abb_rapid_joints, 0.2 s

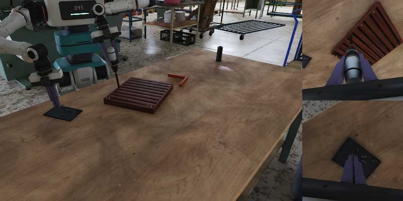R joints 66 46 -74 87 -101 84 -121, 507 -246 40, 0 11 -99, 35 93 10, 2. L joints 101 21 -98 112 -103 90 -90, 457 66 182, 36 12 -92, -1 99 12, 37. Torso joints 339. Base. Camera 1524 -322 559, -77 44 -47, 49 87 0
T_ROB_R: MoveAbsJ [66.1,45.5,-73.8,86.9,-101.4,83.7,-120.8], vmax, fine, tool0;
T_ROB_R: g_MoveTo 1.6;
T_ROB_L: MoveAbsJ [101.0,21.0,-97.9,111.8,-103.3,89.6,-89.9], vmax, fine, tool0;
T_ROB_L: g_MoveTo 37.0;
Set_torso [338.7];
Set_base [0.0,0.0,0.0];

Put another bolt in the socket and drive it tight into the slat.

T_ROB_R: MoveAbsJ [63.0,47.4,-69.8,88.3,-95.0,80.1,-114.9], vmax, fine, tool0;
T_ROB_R: g_MoveTo 0.0;
T_ROB_L: MoveAbsJ [101.7,13.7,-99.4,108.2,-103.0,93.7,-88.2], vmax, fine, tool0;
T_ROB_L: g_MoveTo 0.5;
